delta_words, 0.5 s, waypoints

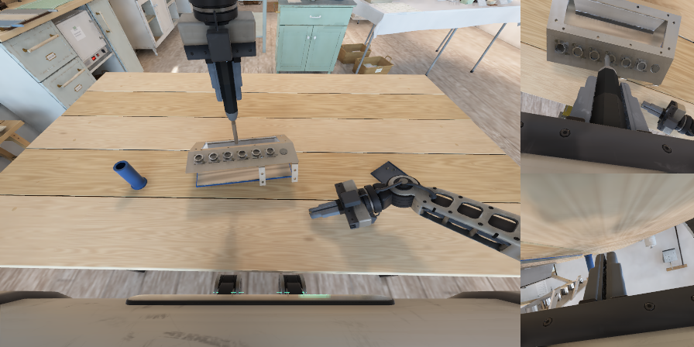R 148 456 187, -90 44 -8, 8 -2 -100, 2. L -64 201 342, 0 100 0, 99 0 13, 28. Base. Head 0 55. Camera 491, 0 82 57, 100 0 0

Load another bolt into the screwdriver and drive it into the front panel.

R left 9 down 1 near 1 tipaway 1 close 2 L up 1 close 28 B500500500
